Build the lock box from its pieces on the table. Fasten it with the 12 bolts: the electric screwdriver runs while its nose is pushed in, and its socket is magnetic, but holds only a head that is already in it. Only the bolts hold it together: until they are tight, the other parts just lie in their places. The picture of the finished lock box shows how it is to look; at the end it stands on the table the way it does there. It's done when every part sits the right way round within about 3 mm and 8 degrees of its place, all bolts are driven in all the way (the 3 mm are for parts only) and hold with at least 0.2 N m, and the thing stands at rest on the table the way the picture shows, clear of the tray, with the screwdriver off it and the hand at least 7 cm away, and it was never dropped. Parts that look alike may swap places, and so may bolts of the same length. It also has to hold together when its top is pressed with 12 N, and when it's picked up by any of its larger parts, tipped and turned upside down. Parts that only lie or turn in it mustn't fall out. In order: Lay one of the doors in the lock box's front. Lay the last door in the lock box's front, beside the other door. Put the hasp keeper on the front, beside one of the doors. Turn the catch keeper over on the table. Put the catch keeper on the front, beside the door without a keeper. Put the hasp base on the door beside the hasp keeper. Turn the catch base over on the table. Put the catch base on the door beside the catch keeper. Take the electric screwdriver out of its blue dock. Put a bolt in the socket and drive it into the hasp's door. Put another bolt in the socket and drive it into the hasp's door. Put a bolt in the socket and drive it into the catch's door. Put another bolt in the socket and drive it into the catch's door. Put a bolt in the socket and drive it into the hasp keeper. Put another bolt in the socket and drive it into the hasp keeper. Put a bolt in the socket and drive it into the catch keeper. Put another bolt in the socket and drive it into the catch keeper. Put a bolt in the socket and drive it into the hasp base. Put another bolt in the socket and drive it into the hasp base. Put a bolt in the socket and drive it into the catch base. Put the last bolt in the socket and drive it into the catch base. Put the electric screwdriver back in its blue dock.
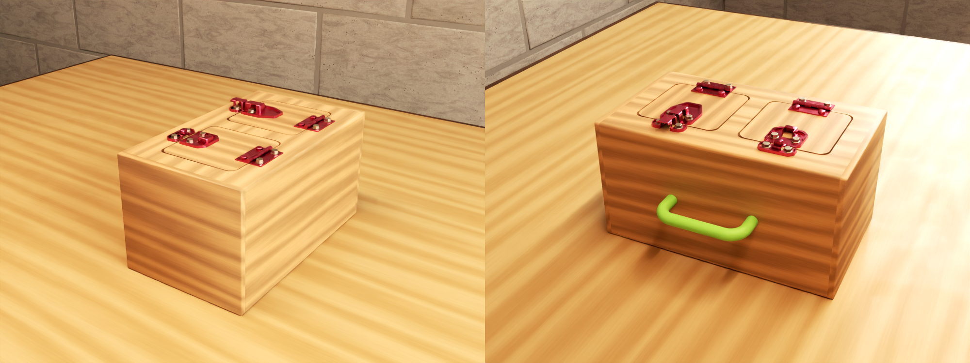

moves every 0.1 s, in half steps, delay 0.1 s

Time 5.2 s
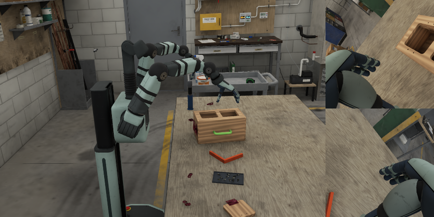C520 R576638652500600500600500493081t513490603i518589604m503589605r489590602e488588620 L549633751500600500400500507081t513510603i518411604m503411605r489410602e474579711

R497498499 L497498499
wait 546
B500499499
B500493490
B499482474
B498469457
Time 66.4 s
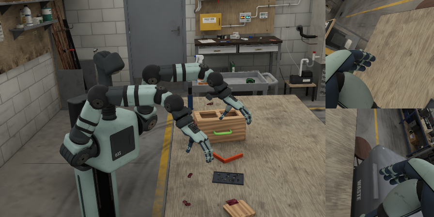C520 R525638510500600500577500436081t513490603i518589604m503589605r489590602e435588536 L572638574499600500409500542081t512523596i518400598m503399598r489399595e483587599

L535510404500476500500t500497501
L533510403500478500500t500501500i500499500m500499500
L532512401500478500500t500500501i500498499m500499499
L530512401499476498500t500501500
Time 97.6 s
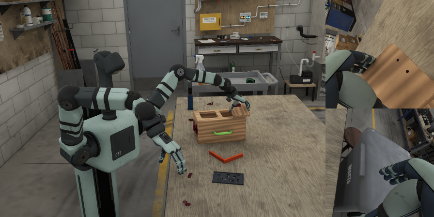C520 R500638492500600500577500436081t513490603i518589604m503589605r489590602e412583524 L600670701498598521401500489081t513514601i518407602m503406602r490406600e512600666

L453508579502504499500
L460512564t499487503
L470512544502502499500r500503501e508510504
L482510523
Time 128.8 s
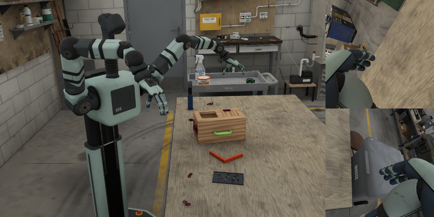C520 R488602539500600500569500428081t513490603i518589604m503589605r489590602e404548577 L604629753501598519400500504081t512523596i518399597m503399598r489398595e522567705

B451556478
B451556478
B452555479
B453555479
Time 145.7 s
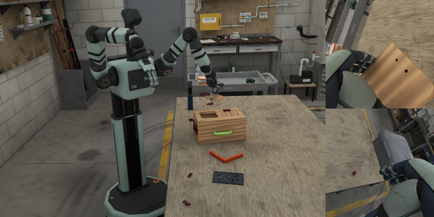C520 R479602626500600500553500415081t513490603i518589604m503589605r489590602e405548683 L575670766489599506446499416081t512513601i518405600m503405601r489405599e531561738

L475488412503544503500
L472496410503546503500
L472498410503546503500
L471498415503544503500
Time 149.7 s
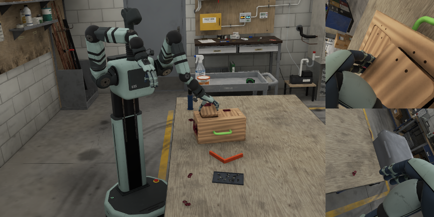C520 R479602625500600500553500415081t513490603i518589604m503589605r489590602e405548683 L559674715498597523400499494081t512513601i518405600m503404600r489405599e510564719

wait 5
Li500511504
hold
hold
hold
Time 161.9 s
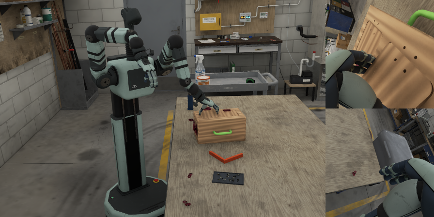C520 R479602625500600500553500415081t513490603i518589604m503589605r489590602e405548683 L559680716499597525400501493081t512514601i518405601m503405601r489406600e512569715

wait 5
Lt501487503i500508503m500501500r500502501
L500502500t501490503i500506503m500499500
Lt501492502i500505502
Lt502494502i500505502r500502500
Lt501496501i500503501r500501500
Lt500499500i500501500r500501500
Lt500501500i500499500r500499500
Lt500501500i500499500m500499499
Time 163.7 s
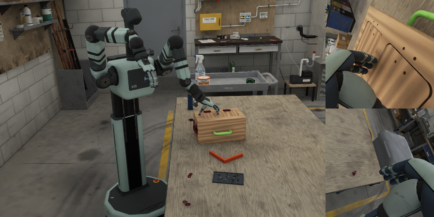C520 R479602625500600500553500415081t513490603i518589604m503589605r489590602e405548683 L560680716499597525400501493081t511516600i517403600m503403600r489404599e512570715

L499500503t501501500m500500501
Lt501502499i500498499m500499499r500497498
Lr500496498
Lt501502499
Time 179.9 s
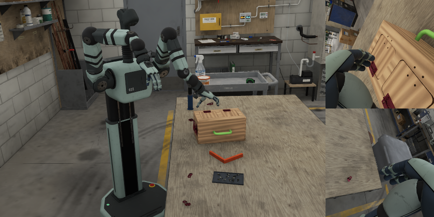C520 R484602606500600500560500420081t513490603i518589604m503589605r489590602e406548657 L556664703496597525401500485081t512522596i517399597m503399598r489398595e502558707

B545451535
B545451535
B546450536
B544451535
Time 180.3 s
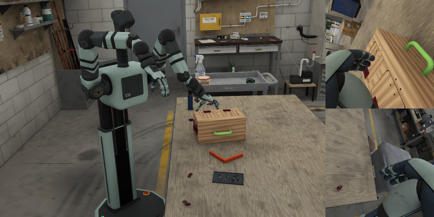C520 R491602587500600500567500426081t513490603i518589604m503589605r489590602e408548634 L554664690494597525403500476081t512522596i517399597m503399598r489398595e500558692

B542454533
B538458529
B533463525
B526470521
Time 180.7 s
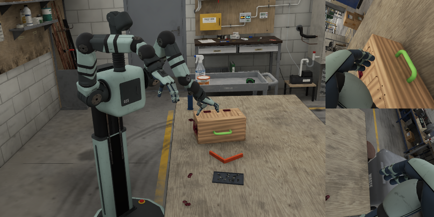C520 R501602565500600500575500433081t513490603i518589604m503589605r489590602e414548600 L553664674492597524406500466081t512522596i517399597m503399598r489398595e500558669

B519478516
B513485511
hold
hold
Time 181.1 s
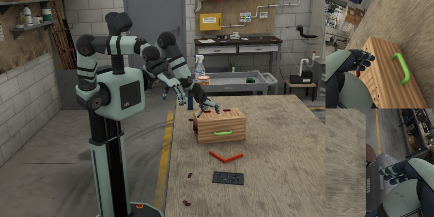C520 R505602559500600500577500436081t513490603i518589604m503589605r489590602e417548592 L553664670491597524407500463081t512522596i517399597m503399598r489398595e500558663

hold
hold
hold
hold
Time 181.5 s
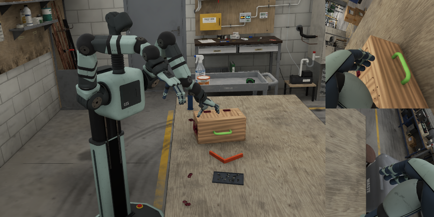C520 R505602560500600500577500436081t513490603i518589604m503589605r489590602e417548591 L553664671491597523407500463081t512522596i517399597m503399598r489398595e500558663

hold
hold
hold
hold
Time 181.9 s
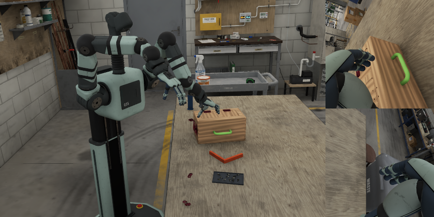C520 R505602560500600500577500436081t513490603i518589604m503589605r489590602e417548591 L553664670491597524407500463081t512522596i517399597m503399598r489398595e500558662

hold
hold
hold
hold
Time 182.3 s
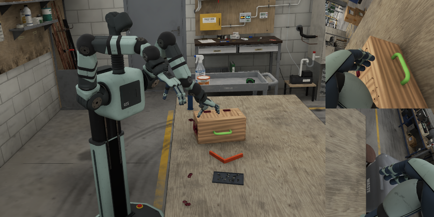C520 R505602560500600500577500436081t513490603i518589604m503589605r489590602e417548591 L553664670491597523407500463081t512522596i517399597m503399598r489398595e500558662

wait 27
Li500501501m500501501
Lt500498502i498503503m500510502r500508502
Lt501494504i497507505m501545495r500535503
Lt499490506i496510506m502558477r502562482
Lt500490506i497510505m502549465r502557461
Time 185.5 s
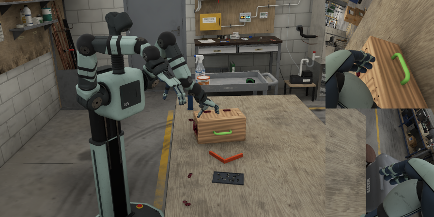C520 R505602560500600500577500436081t513490603i518589604m503589605r489590602e417548591 L553664670491597523407500463081t513521598i516401599m503415600r489410598e500558662

Lm502523470
Lm501507484r502508479
Lr500501494
Lr500500495
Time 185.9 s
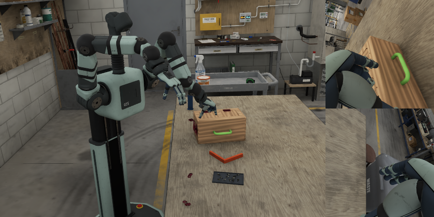C520 R505602560500600500577500436081t513490603i518589604m503589605r489590602e417548591 L553664670491597523407500463060t513510603i513412604m505463564r492466560e500558662

Lm500500499
hold
hold
hold
hold
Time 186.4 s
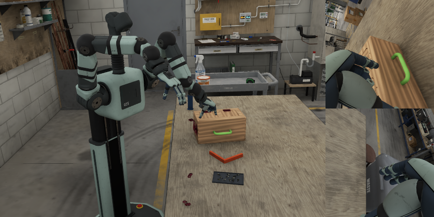C520 R505602560500600500577500436081t513490603i518589604m503589605r489590602e417548591 L553664670491597523407500463060t513510603i513412604m505463563r491466556e500558662

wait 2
L502498499500502500500t500493501i500503501
L508498491497508499500t500491499i500506501
L516500480495518497500t500488494i500509497
L530498463491530497500t500489489i500510492
L535498446487542498500t500490488i500508489
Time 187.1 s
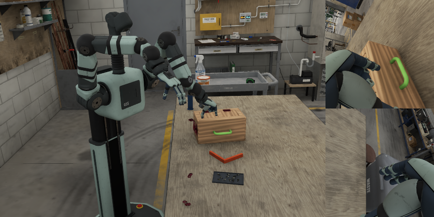C520 R505602560500600500577500436081t513490603i518589604m503589605r489590602e417548591 L556664667494597522404501472043t513499601i513422605m505463563r491466556e501558663

L531498430484552497500t500496494i500507488
L518500420482558498500t500497496i500503494
L498500412481562500500t500499499i500499500
L480498408480562504500t500495498i500502501m500500498r500500498
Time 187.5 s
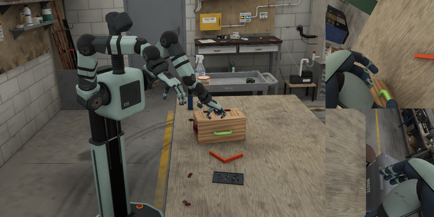C520 R505602560500600500577500436081t513490603i518589604m503589605r489590602e417548591 L562664651502599511401501510032t513491592i513430593m505463563r491466556e504557668

L464496405481560506500m500500497
L457494405481560506500r500500497
L456496405482562508500t500502500i500500497m500500502r500500501
L456502407485562511500
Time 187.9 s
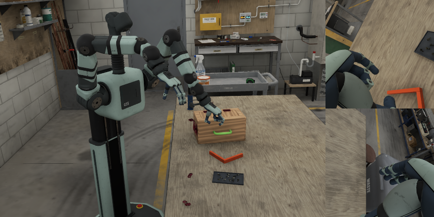C520 R505602560500600500577500436081t513490603i518589604m503589605r489590602e417548591 L556664633500600499412501548027t513487590i513432594m505463560r491466554e507556672

L457514415485562513500m500500502
L459528427486562515500
L459548446489562516500
L458566463491562518500
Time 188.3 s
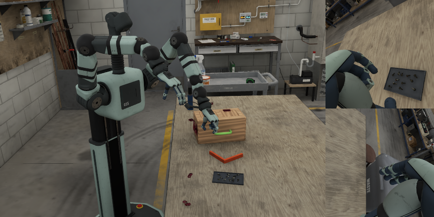C520 R505602560500600500577500436081t513490603i518589604m503589605r489590602e417548591 L546667614489599491442501581030t513490591i513431591m505463562r491466555e518562674

L458582480493562517500
L456594489496562518500
L454600490496562520500
L454600488498560520500
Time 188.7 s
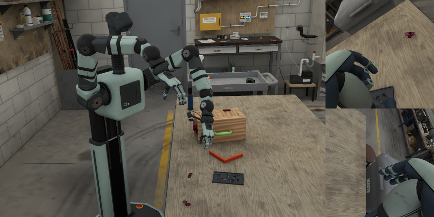C520 R505602560500600500577500436081t513490603i518589604m503589605r489590602e417548591 L536686608471596497490500599030t513490591i513431591m505463562r491466555e534587669

L456598487501558516500
L458588489503552514500
L465574491502542512500
L477556495503528509500
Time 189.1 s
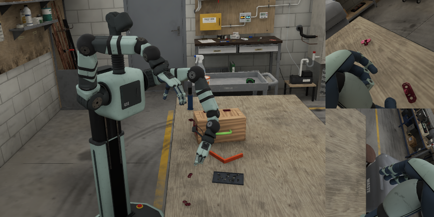C520 R505602560500600500577500436081t513490603i518589604m503589605r489590602e417548591 L528704606462592510527500596030t513490591i513431591m505463562r491466555e536606662

L487536498502516506500
L494520500
L496508501500502500500
hold
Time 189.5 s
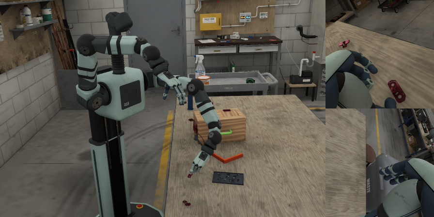C520 R505602560500600500577500436081t513490603i518589604m503589605r489590602e417548591 L525713605460590517540500592030t513490591i513431591m505463562r491466555e534620660

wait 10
L498498501
hold
hold
L495504504
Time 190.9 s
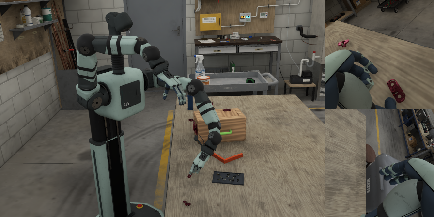C520 R505602560500600500577500436081t513490603i518589604m503589605r489590602e417548591 L525713605460590518541500591030t513490591i513431591m505463562r491466555e534620659

L493508504
L491514505
L491518505497500499500
L490522508
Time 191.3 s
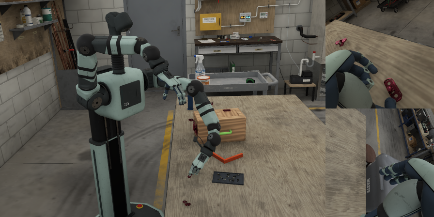C520 R505602560500600500577500436081t513490603i518589604m503589605r489590602e417548591 L524716606460590518541500591030t513490591i513431591m505463562r491466555e534621659

L492520507
L495514504
L498510501
hold
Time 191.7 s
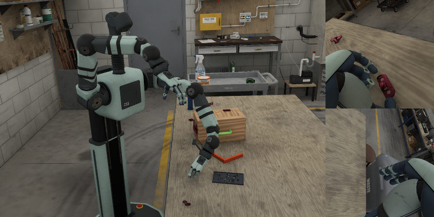C520 R505602560500600500577500436081t513490603i518589604m503589605r489590602e417548591 L523720606460590517541501591030t513490591i513431591m505463562r491466555e534625659

L499502503
hold
Lt499501500
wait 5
Lt499498500i500502500
L499500503i500501500
Lt499497500i500503500m500500499r500500499
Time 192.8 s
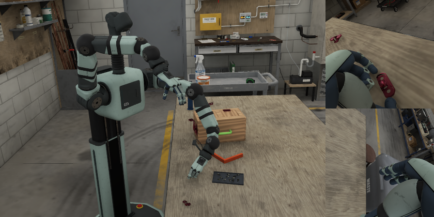C520 R505602560500600500577500436081t513490603i518589604m503589605r489590602e417548591 L523720606460590517541501591029t513489591i513432591m505463562r491466555e534625659

L496498501t500493499i501506499m500500497r500500497
Lt500493499i501506499
Lt500494499i500505499m500500497
Lt500503500i500499501m500500502r500500503
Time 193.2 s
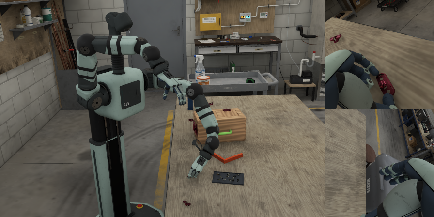C520 R505602560500600500577500436081t513490603i518589604m503589605r489590602e417548591 L523720606460590517540501591022t513484590i514437590m505463560r491466553e534625659

Lt500501500i500502500r500500502
Lt500498500i500504500m500500501r500499500
Lt500496500i501506499m500500497r500500497
Lt501495499i501506499m500500497
Lm500500497r500500498
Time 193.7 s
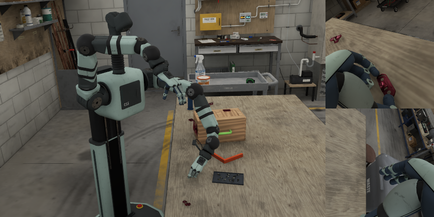C520 R505602560500600500577500436081t513490603i518589604m503589605r489590602e417548591 L523720606460590517541501591022t513485591i514438591m505463559r491466553e534625659

Lt501494499m500500497r500500498
Lt500494499r500500498
Lm500500497r500500498
Lr500499498
Lm500500498r500499498
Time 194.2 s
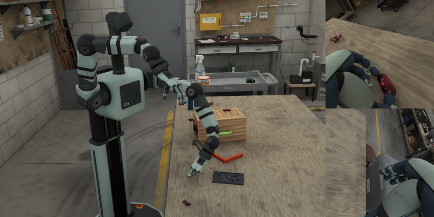C520 R505602560500600500577500436081t513490603i518589604m503589605r489590602e417548591 L523720606460590517541501591022t514485591i514438591m505463555r491466550e534625659

Lm500499498r500499498
hold
Lr500499499
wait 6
Lt499494498
hold
hold
hold
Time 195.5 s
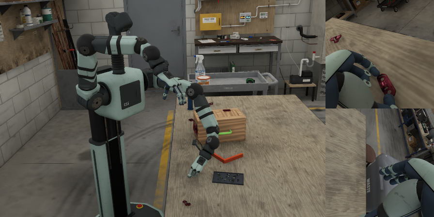C520 R505602560500600500577500436081t513490603i518589604m503589605r489590602e417548591 L523720606460590517541501591022t514485591i514438591m505462553r491464547e534625659

hold
hold
L499494503
L503486508500496500500
L510472518500490500500i501507498
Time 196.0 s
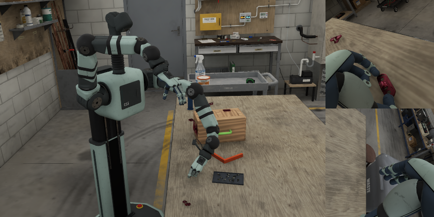C520 R505602560500600500577500436081t513490603i518589604m503589605r489590602e417548591 L523720607460590517540501592022t513485591i514438592m505462553r491464547e534625659

L519460532500482500500
L530446547500472500500
L537436559500462500500
L542430568500456500500
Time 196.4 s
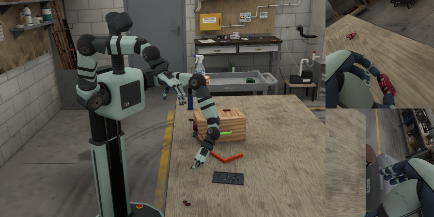C520 R505602560500600500577500436081t513490603i518589604m503589605r489590602e417548591 L528710614458590510524501597022t513485591i514438592m505462553r491464547e538614664

L545430571500454500500
L547428571500454500500
L545428571500454500500
L546428573500454500500
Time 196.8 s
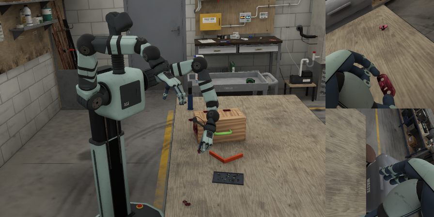C520 R505602560500600500577500436081t513490603i518589604m503589605r489590602e417548591 L538695628457590495490501600022t513485591i514438592m505462553r491464547e541595680

L546428573501454502500
L546430573501454502500t501495499
L548430573502454499500
L548434573502454499500
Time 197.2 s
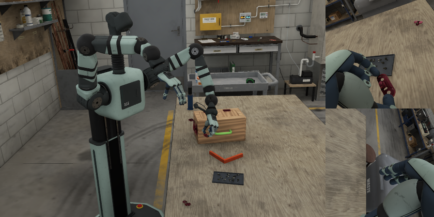C520 R505602560500600500577500436081t513490603i518589604m503589605r489590602e417548591 L549680643461590480457501590022t513485591i514438592m505462553r491464547e538580698

L546440575500454500500
L548454581500454500500t500494498
L551470584500454500500
L555488587500454500500
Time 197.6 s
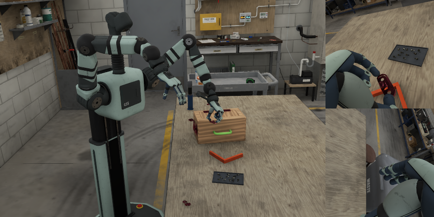C520 R505602560500600500577500436081t513490603i518589604m503589605r489590602e417548591 L561669662471590467426501567022t514485591i514438592m505462553r491464547e529568716

L555500589502454499500
L556508593502452499500
L556510593500452500500e502506512
L556508593500454500500
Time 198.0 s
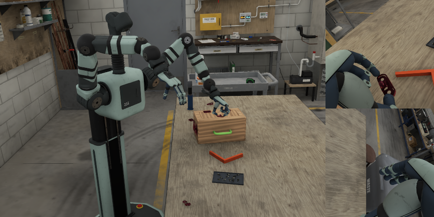C520 R505602560500600500577500436081t513490603i518589604m503589605r489590602e417548591 L574670681484590459407501538022t513485591i514438592m505462553r491464547e527569723

L556508591502454499500e508508497
L553510588502454499500e513512494
L549512583500458500500
L542512568499466498500
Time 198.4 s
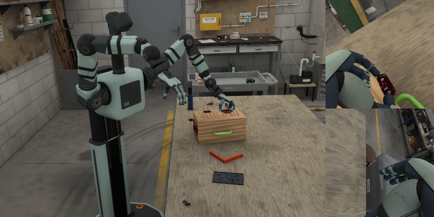C520 R505602560500600500577500436081t513490603i518589604m503589605r489590602e417548591 L586672698496590457400500509022t513485591i514438592m505462553r491464547e528570723

L530514551501474497500
L516512530502484499500
L504510513500492500500
L501504502
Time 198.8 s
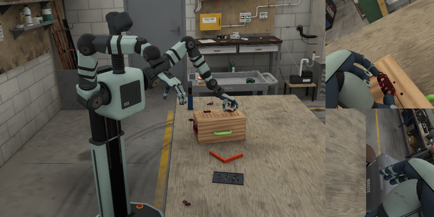C520 R505602560500600500577500436081t513490603i518589604m503589605r489590602e417548591 L592675707504590457400500493022t513485591i514438592m505462553r491464547e530574726

L497500499
hold
hold
hold
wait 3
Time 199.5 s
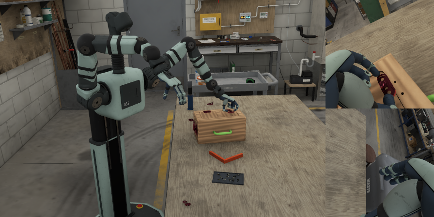C520 R505602560500600500577500436081t513490603i518589604m503589605r489590602e417548591 L592676707504590456400501492022t513485591i514438592m505462553r491464547e530574726

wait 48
L497498499t500496498i501505498
L498500494t500496499
L500504487t500497499i500504499m500500501r500500501
L499506484500498500500t500498499m500501502
L499510485i500503499r500501502
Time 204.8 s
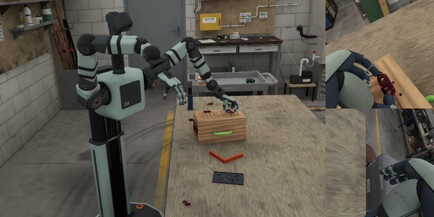C520 R505602560500600500577500436081t513490603i518589604m503589605r489590602e417548591 L592677705504590456400501492022t513485591i514438592m505462553r491464548e531575725

L498514488m500501502r500501502
L499516492m500500502
L497516497r500500501
L498512501t500499499r500500501
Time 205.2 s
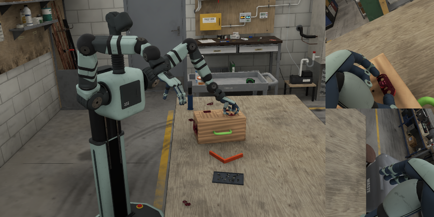C520 R505602560500600500577500436081t513490603i518589604m503589605r489590602e417548591 L593680703504590456400500492022t514485591i514438592m505463556r491465550e533577725

L498508501m500500501
L496504499
L496502499m500500501r500500501
Lt499499500
